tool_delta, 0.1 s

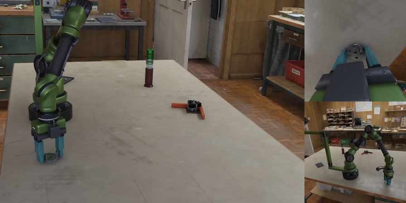R -295 617 1156, 0 100 0, -76 0 -65, 56. Camera 633, 2 34 94, 100 -5 0

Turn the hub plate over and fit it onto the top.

R500500497500500500490
